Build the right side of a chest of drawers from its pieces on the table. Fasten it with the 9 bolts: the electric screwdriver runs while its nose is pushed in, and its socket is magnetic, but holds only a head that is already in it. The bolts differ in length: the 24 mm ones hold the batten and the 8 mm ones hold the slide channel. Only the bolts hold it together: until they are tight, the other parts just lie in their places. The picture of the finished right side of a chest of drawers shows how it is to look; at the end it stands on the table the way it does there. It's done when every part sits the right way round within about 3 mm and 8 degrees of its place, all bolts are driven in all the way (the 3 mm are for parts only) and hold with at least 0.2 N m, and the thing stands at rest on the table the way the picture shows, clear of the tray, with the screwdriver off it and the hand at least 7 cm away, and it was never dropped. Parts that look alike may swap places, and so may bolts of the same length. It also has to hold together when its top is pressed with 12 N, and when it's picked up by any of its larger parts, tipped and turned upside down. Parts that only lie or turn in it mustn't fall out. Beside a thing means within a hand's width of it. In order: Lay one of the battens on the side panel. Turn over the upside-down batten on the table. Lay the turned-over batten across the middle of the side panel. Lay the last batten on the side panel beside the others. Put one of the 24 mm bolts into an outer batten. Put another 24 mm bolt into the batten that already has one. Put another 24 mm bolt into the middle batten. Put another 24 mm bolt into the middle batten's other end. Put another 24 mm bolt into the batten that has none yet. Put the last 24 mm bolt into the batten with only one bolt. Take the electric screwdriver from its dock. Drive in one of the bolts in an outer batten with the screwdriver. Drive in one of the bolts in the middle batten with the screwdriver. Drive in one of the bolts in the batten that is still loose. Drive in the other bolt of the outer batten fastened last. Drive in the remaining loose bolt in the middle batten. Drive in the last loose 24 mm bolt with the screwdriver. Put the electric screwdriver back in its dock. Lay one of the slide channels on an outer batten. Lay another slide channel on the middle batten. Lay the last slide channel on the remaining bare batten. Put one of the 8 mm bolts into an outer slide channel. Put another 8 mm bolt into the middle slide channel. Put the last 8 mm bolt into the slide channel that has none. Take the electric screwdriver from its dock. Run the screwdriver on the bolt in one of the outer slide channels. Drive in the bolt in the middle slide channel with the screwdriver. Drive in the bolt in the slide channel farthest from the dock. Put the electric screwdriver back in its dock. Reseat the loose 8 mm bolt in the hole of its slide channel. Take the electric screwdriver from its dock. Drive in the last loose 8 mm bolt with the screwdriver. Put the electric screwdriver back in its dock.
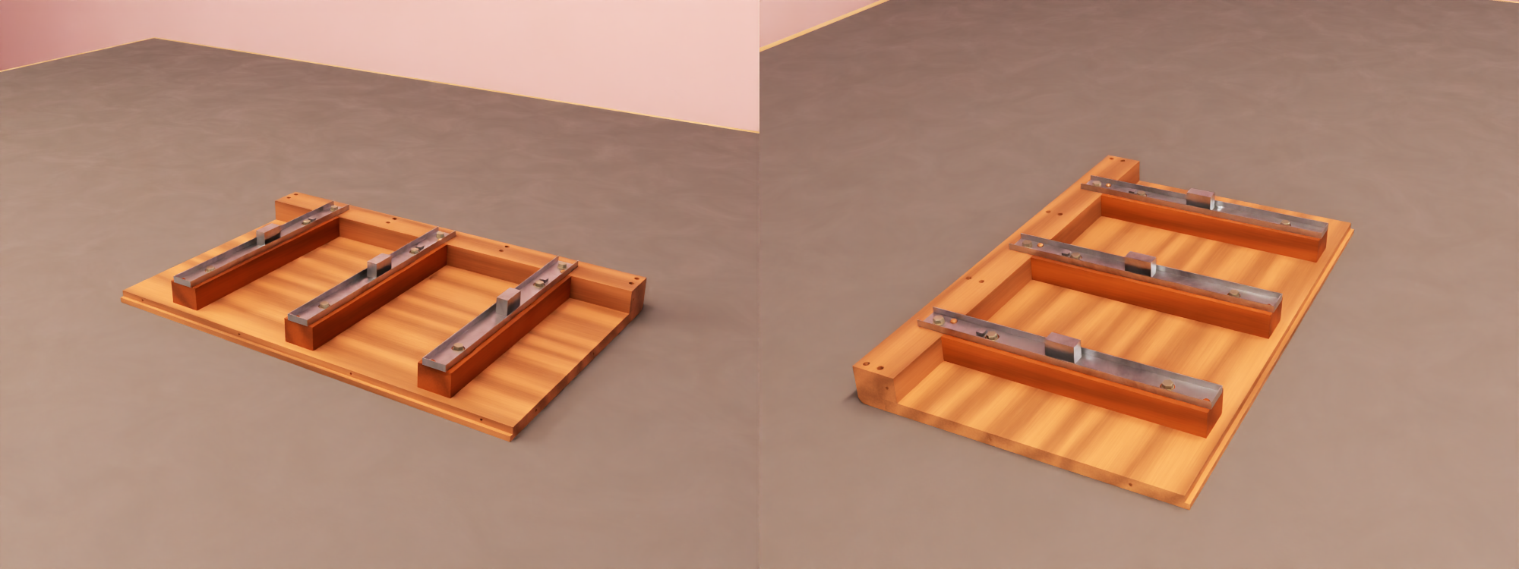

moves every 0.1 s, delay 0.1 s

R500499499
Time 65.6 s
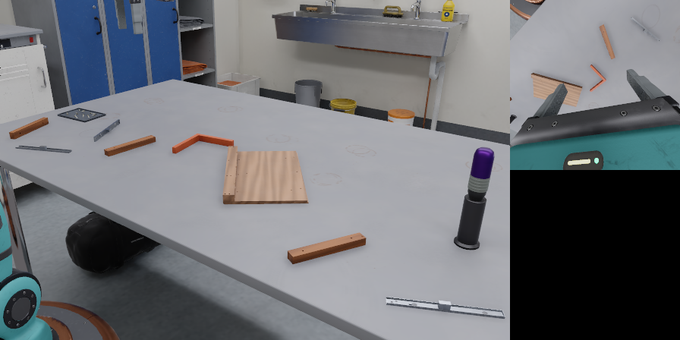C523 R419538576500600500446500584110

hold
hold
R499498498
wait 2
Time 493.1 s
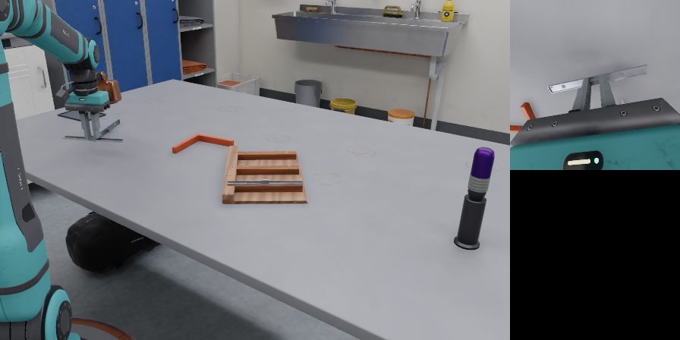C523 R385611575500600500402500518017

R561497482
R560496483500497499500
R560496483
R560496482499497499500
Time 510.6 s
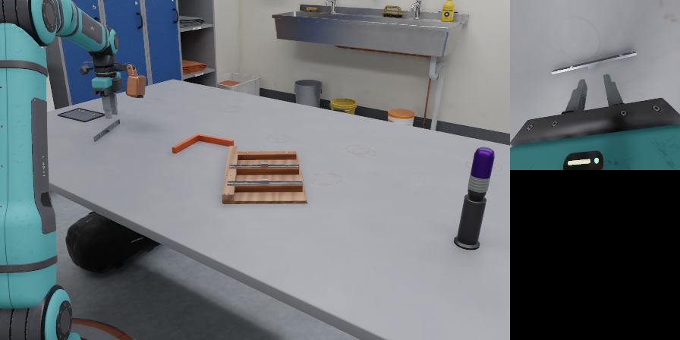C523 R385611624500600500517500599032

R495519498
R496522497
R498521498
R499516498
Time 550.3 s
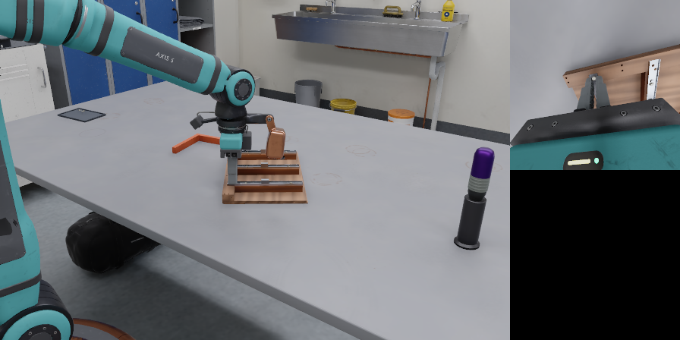C523 R487617511498600499502501600006

R500498499500500500514
R499498499500500500503
R499498500
hold
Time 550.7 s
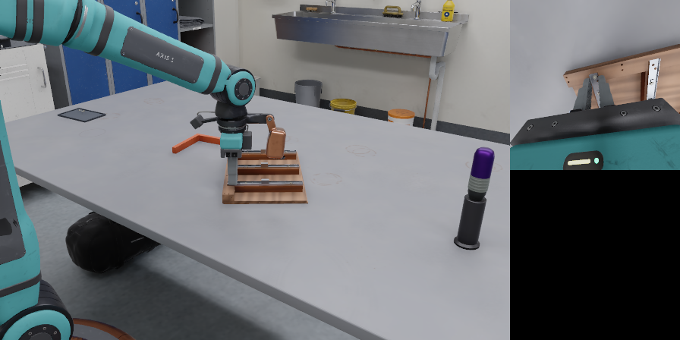C523 R487617511498600499502501600008

hold
R500498500
R500497500
R499496499
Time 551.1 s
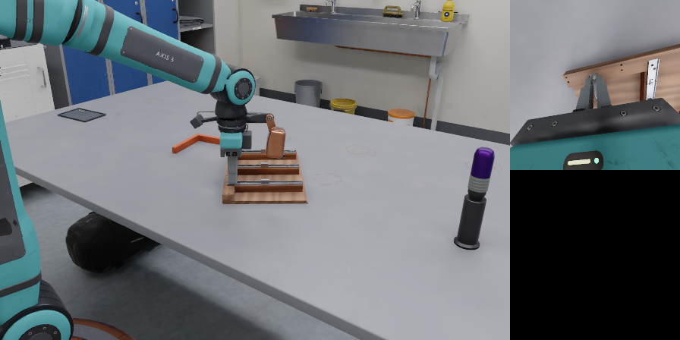C523 R487617512498600499502501600008

R499495499500500500514
R499494499
R499494500
R499495500
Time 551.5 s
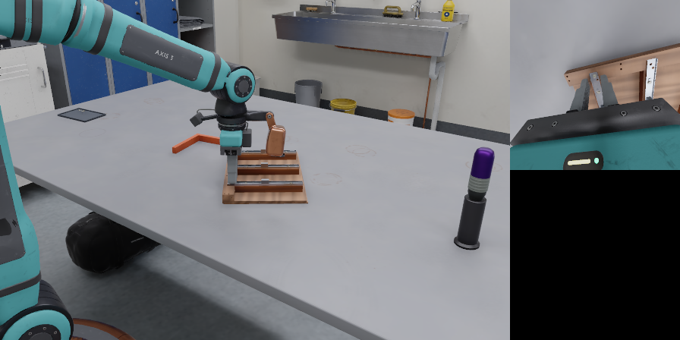C523 R487615512498600499502501600022

hold
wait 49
R500498499
R500495499
R500488500
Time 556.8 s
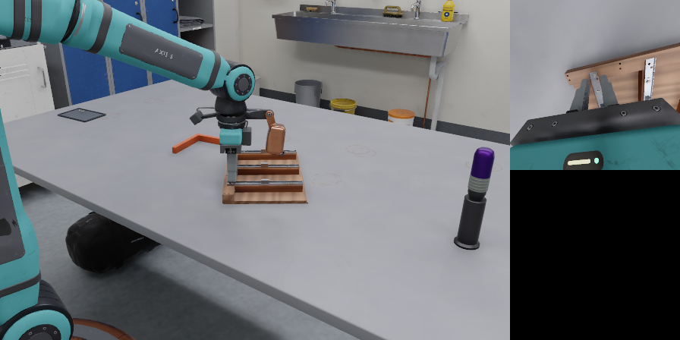C523 R487615512498600499502501600022

R498477502
R495470505500499499500
R487472513501498498500
R479480523502496497500
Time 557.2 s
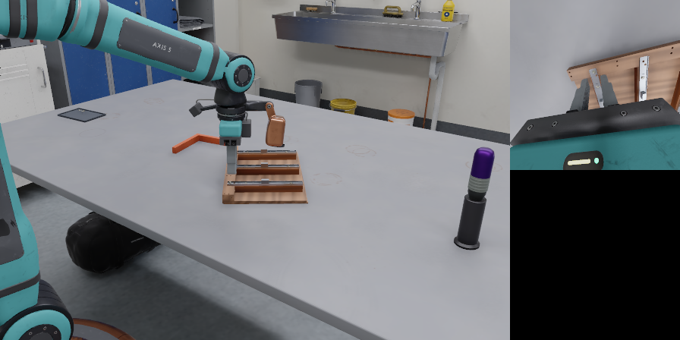C523 R486609512498600499502501600022

R469491535504495496500
R462497542505494495500
R458501547505494495500
R456502548505494495489
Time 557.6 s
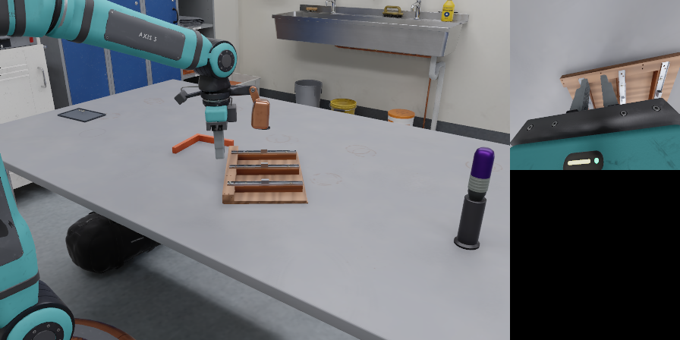C523 R477604523503600503496498600022

R456503548505494495500
R455503546505494495500
R455502546505493495500
R456502546505493495500
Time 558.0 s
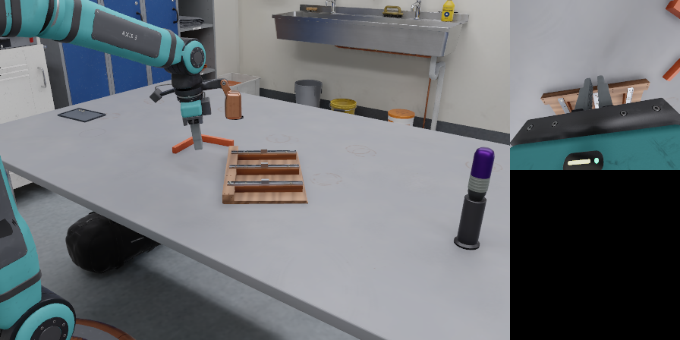C523 R464605538509599507490494599011

R457501547506493495500
R456501547505494495500
R456500548505494494500
R456500548505494494500
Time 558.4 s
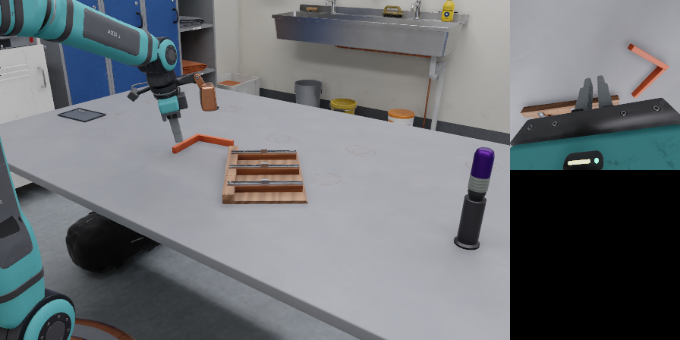C523 R448606556515598514480489597011

R456500548505494494500
R457501547505494495500
R457500547504494494500
R458500547504494494500
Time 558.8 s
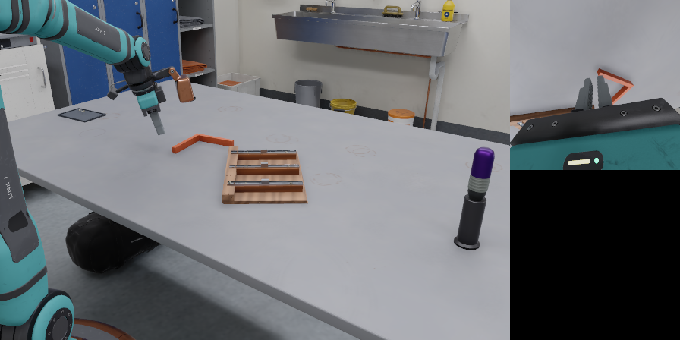C523 R433606573522596520472486595011

R458501547504493494500
R458501547504493494500
R459502546504494494500
R459502546504494493500
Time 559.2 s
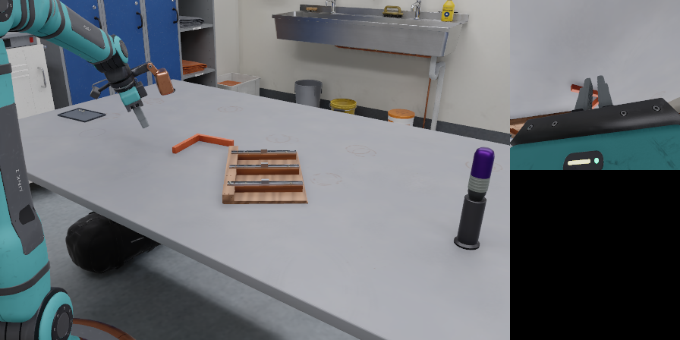C523 R418606590527593526464485592011

R459502545504494493500
R458501545504494493500
R457501545504494494500
R456501546504494494500
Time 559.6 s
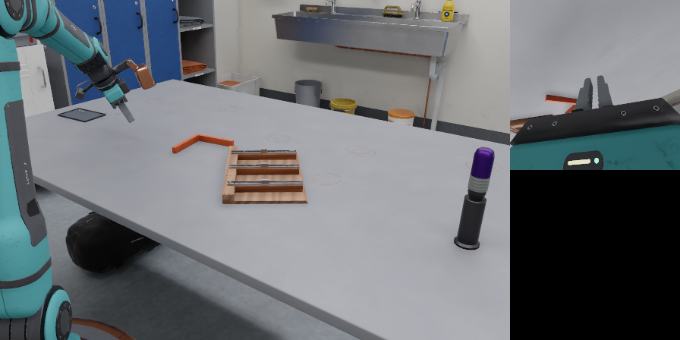C523 R406607604533589531457485589011

R456501547503494493500
R456501547503495493500
R456502547503495493500
R456501547503495493500
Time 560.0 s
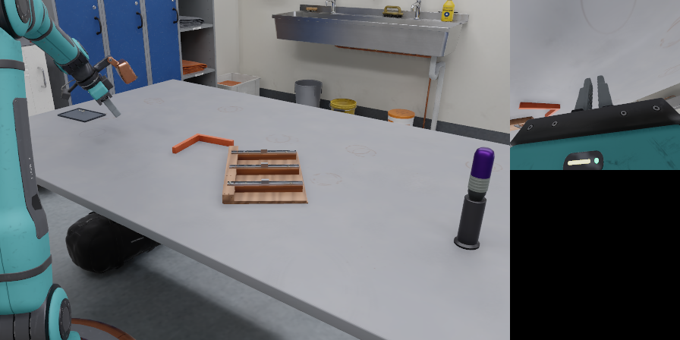C523 R389608623538585536449486585011

R456501546503494492500
R456500546503494492500
R456500546503495492500
R456500546503495493500
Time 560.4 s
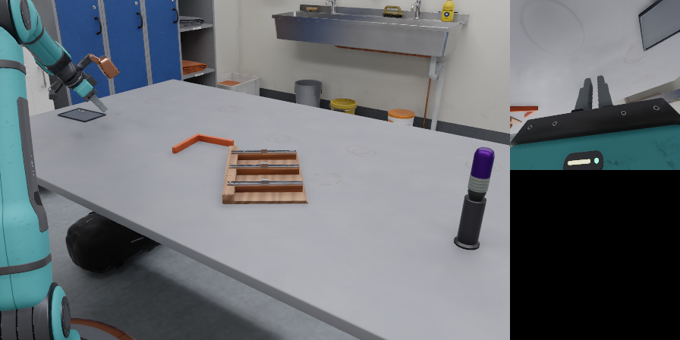C523 R374609640544580541443489581011

R457500546503495492500
R457500546503495492500
R458500546503495492500
R458501545503495492500
